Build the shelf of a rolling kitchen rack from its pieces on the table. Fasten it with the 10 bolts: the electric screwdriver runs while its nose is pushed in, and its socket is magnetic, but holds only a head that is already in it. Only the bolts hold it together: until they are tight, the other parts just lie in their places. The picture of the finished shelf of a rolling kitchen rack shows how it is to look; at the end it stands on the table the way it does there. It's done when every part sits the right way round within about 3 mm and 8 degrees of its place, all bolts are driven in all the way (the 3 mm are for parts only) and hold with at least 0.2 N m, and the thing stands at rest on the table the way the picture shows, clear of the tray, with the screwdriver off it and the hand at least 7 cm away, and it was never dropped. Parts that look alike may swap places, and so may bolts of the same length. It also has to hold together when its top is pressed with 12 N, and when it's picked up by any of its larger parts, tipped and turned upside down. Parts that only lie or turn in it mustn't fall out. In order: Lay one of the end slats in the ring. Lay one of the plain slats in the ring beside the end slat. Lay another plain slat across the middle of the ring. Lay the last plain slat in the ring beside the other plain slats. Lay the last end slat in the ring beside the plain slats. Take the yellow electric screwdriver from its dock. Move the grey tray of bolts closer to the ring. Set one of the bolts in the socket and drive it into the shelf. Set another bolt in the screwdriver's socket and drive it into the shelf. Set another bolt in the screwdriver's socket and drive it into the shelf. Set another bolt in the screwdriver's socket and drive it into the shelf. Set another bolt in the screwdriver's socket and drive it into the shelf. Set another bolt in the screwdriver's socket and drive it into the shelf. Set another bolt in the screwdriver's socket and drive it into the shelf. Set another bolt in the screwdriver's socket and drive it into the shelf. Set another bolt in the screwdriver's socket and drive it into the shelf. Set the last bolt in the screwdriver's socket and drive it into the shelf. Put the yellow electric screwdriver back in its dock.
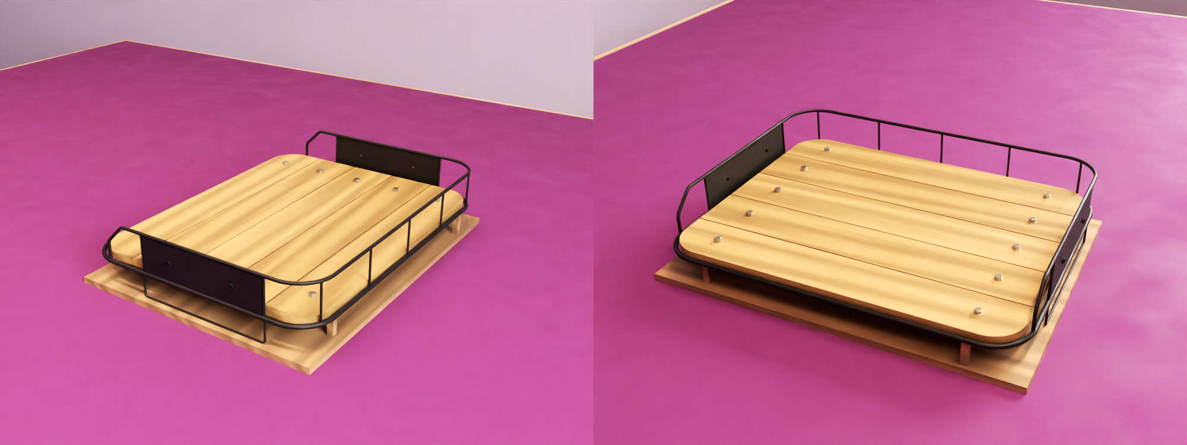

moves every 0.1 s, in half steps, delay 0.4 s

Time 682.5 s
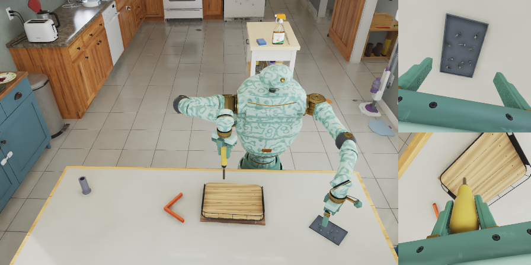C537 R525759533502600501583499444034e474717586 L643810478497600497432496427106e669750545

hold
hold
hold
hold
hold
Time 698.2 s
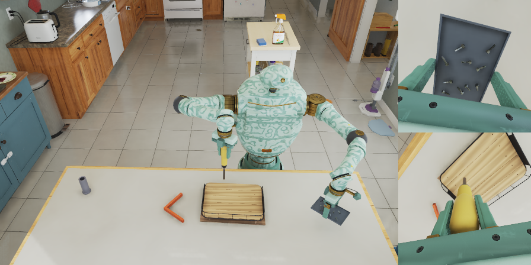C537 R525759533502600501583499444034e474717586 L647810489497600498432496427096e684751550

R500440502e513428513 L500436504e476452516
R500438502e513428511 L500436502e472450515
R500440502e509432509 L500438502e468452517
R500450502e507442507 L500446502e468458517
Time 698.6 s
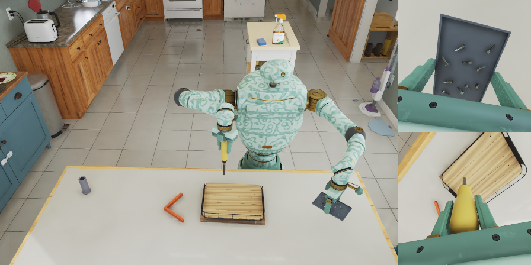C537 R525750534502600500583499444034e475708589 L647800489497600497432496427096e682747551

R500464502e504454502 L500460502e468470517
R498478500500500500500e502468500 L500476502e473484513
hold
L500496504500500500500
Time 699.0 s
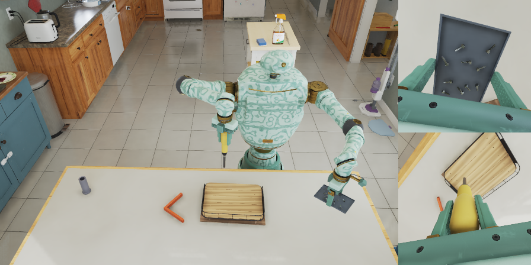C537 R525739534502600500583499444034e478693592 L647789489497600497432496427096e677737553

hold
R502494502500500500500
hold
hold
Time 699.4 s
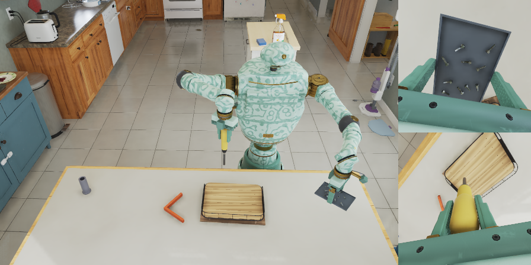C537 R525734533502600501583499444034e479686592 L646785489497600497432496427096e673733555

L500490502
hold
hold
hold
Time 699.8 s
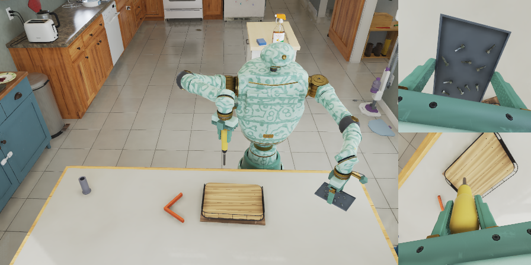C537 R525734533502600501583499444034e479686592 L647785489497600497432496427096e673734555

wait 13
L500492504
R510496501500494500500 L495496510
R524498498500486500500 L490504519
R547502491500474500500 L482516536
R568506481500462500500 L475528554
R585506476500452500500 L465538565
